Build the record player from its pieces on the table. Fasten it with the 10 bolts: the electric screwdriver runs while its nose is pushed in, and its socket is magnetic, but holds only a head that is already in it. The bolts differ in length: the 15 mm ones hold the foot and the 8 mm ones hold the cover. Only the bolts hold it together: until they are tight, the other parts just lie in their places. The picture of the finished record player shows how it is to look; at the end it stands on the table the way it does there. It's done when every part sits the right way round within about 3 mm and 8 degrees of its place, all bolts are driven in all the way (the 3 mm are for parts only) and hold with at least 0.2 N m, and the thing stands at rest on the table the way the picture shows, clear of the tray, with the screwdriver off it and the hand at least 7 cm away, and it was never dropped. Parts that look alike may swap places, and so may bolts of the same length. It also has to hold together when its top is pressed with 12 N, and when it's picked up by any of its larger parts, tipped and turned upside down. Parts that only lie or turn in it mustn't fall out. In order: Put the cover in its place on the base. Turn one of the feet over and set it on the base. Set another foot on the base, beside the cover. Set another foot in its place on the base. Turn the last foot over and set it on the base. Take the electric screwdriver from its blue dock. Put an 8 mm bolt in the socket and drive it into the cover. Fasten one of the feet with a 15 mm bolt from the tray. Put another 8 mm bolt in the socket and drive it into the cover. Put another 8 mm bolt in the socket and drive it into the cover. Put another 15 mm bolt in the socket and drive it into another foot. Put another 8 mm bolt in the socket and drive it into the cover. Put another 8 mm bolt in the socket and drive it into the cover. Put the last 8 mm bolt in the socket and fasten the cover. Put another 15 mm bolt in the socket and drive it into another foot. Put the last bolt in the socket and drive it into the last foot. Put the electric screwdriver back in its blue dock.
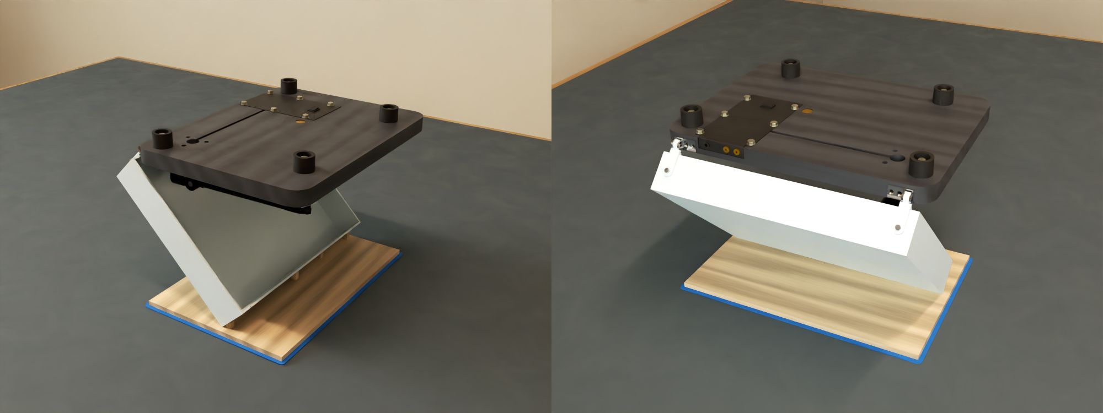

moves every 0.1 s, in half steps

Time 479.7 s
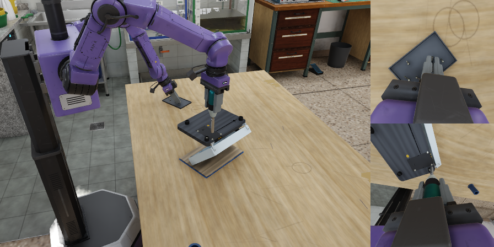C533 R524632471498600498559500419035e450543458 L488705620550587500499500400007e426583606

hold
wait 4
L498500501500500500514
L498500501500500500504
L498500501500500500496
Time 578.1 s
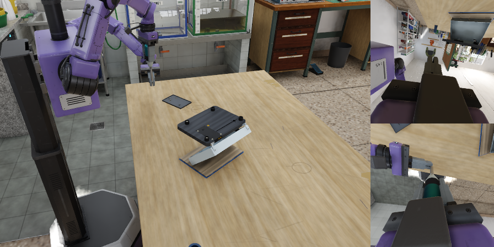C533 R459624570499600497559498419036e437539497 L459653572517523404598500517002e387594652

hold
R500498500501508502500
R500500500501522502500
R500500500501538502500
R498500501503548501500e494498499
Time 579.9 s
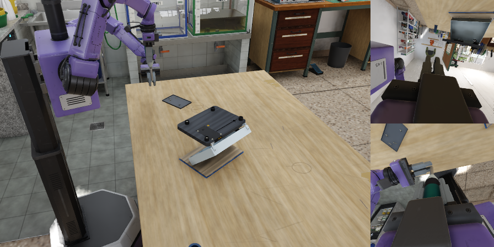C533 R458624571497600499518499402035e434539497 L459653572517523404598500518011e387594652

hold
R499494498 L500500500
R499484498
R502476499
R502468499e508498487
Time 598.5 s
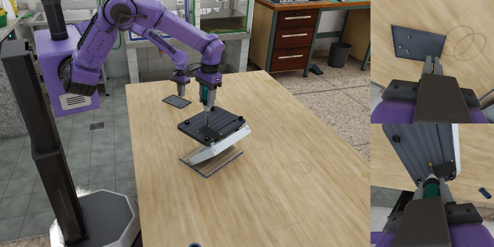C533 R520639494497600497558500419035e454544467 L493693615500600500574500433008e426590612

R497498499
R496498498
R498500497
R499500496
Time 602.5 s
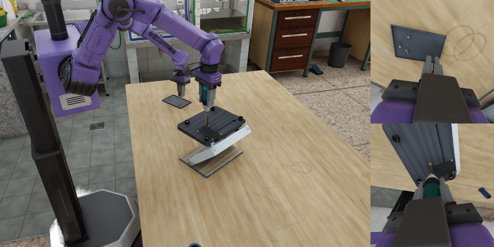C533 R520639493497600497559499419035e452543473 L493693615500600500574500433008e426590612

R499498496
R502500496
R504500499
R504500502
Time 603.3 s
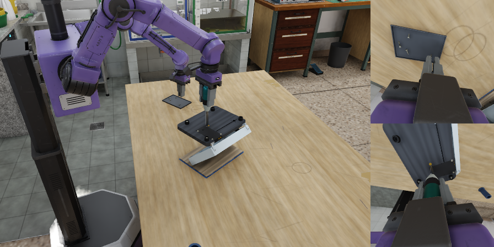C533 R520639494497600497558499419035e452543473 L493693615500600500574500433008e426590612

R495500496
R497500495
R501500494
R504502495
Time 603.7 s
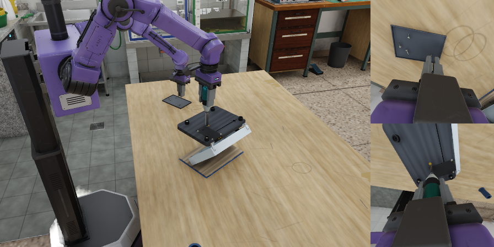C533 R520639493497600498559500419035e452542472 L492693615500600500574500433008e426590612

R506500498
R505500504
R501500504
R498500504
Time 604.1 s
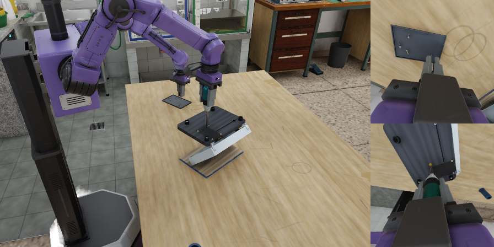C533 R520639494497600498559500419035e453543472 L492693615500600500574500433008e426590612

R495500503
R491500501
R493500497
R495502496
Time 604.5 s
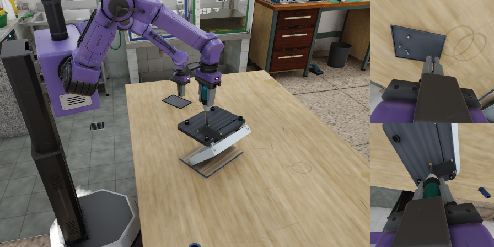C533 R520639494498600497558499419035e452542473 L493693615500600500574500433008e426590612

R501500497
R502500499
hold
hold
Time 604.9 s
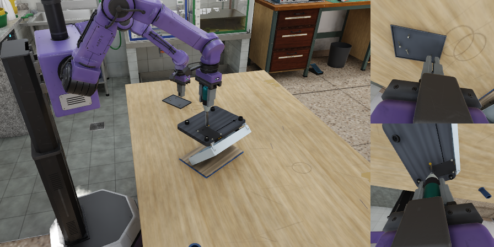C533 R520639493497600497559500419035e452543473 L493693615500600500574500433008e426590612

R500502500
R500500500
hold
Re495498521
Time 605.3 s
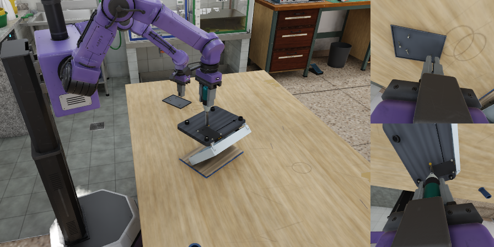C533 R520639493497600497559500419035e452543473 L493693615500600500574500433008e426590612

hold
hold
hold
hold
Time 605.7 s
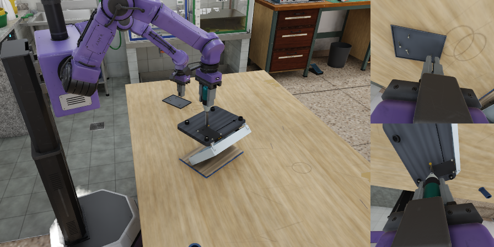C533 R520639493497600497558500419035e452542475 L493693615500600500574500433008e426590612

hold
hold
hold
hold
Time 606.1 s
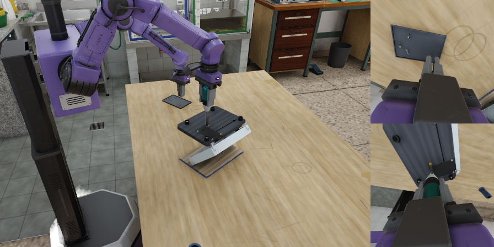C533 R520639493497600497558500419035e452542475 L492693615500600500574500433008e426590612

hold
R498500501
R497500499
hold
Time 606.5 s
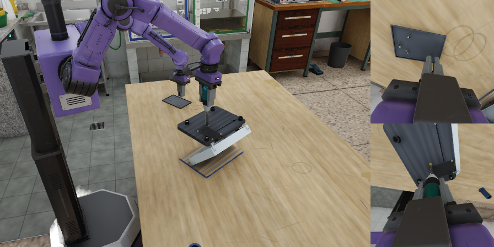C533 R520639493497600497558500419035e451542475 L493693615500600500574500433008e426590612

R498498497
hold
R501500497
R502500499
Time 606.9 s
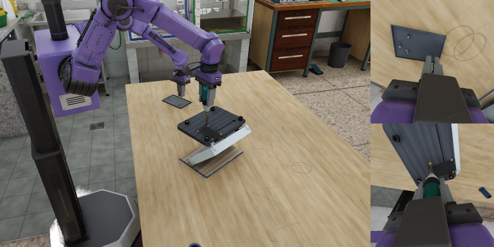C533 R520639493496600497559500419035e451542475 L493693615500600500574500433008e426590612

R504502502
R502500503
R501500504
R498500504
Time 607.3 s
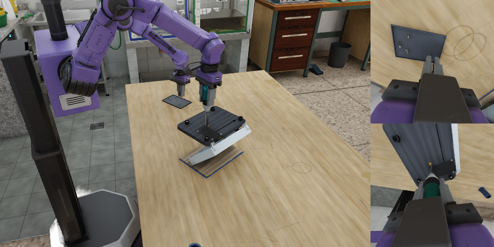C533 R520639493497600497559500419035e452543475 L492693615500600500574500433008e426590612

R496500501
hold
R497502495
R499500496
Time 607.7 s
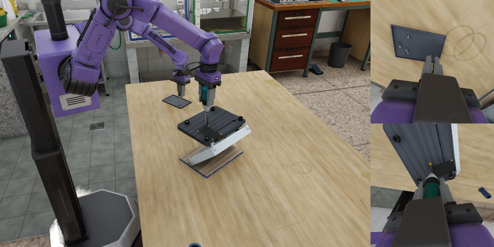C533 R520639493498600497558499419035e451542475 L492693615500600500574500433008e426590612

R504500495
R505500497
R506500501
R502500503
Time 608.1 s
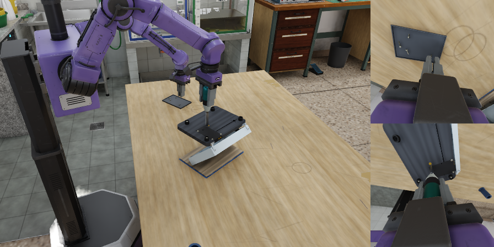C533 R520638493496600498559500419035e452543475 L492693615500600500574500433008e426590612

R500500507
R496500505
R494502502
R493500497
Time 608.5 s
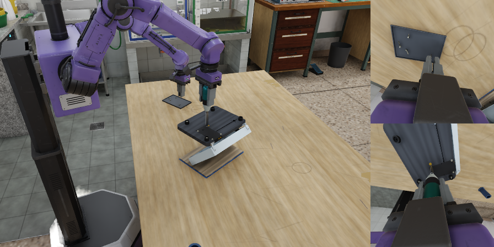C533 R520638494497600497559499419035e451542476 L493693615500600500574500433008e426590612

R495500493
R500498493
R503500493
R505500497
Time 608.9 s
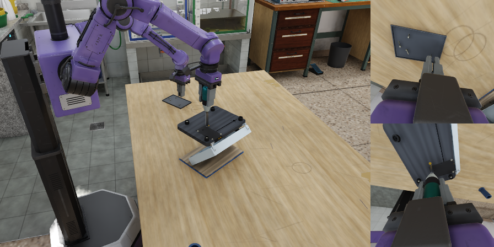C533 R520638493497600498559500419035e451542475 L492693615500600500574500433008e426590612

R503500501
R499500503
R499500503
hold
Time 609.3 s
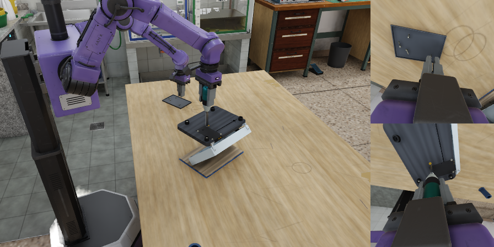C533 R520638493497600498559500419035e451542475 L492693615500600500574500433008e426590612

R501502502
hold
hold
R500500500
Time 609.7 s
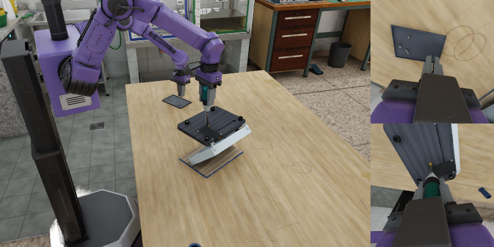C533 R520638494497600498559500419035e451542475 L493693615500600500574500433008e426590612

hold
hold
hold
hold
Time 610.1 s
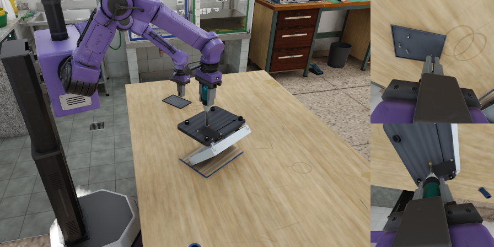C533 R520638493497600497558500419035e451542475 L493693615500600500574500433008e426590612

hold
hold
hold
hold
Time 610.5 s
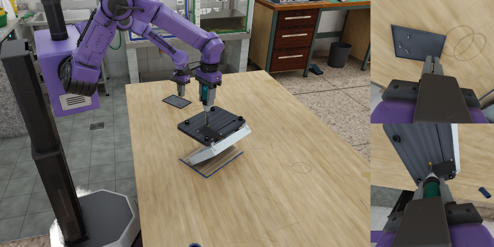C533 R520638493497600497559500419035e451542475 L492693615500600500574500433008e426590612

R497500499
hold
hold
R499500498
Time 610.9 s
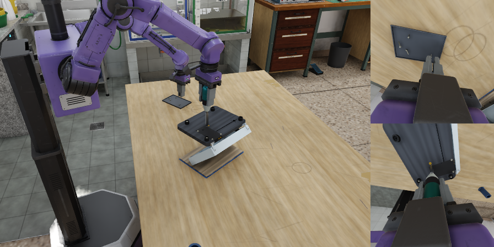C533 R520638493497600497559500419035e451542475 L493693615500600500574500433008e426590612

R502500499
hold
R501500502
R501500504
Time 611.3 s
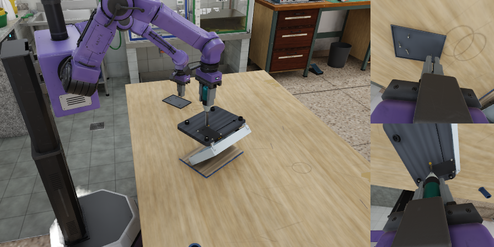C533 R520638493497600498559500419035e451542475 L493693615500600500574500433008e426590612

R498500504
R496500501
R494500499
R498500497
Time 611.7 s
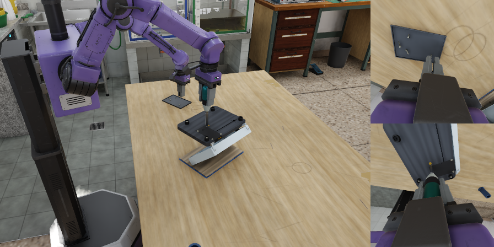C533 R520638493498600497558499419035e451542475 L493693615500600500574500433008e426590612

R499500496
hold
R503500498
R504500502
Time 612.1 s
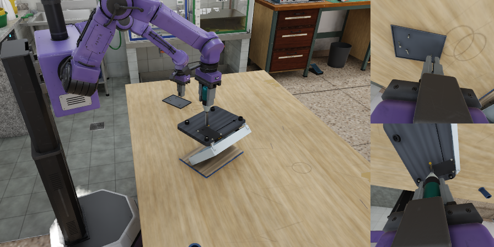C533 R520638493497600498558500419035e451542475 L492693615500600500574500433008e426590612

R503502505
R499500506
R496500505
R493500500
